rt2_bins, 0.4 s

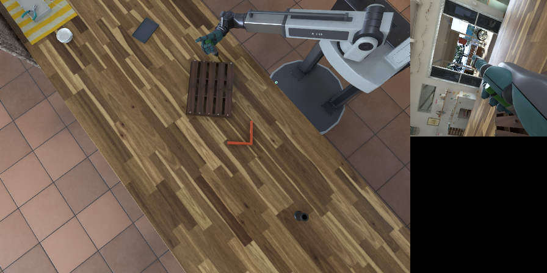R 586 -419 222, 56 78 29, 83 -49 -27, 0, tips 66 95 79, 21 40 79, 5 36 76, -11 35 75, -28 39 75. Base. Camera 1005 122 1434, -11 -17 -98, -79 61 -2

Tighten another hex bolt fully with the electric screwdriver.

0 129 128 139 122 125 128 255 128 128 128 128 128 128 128 128 128 128 128 128 128 128 128 128 128 128
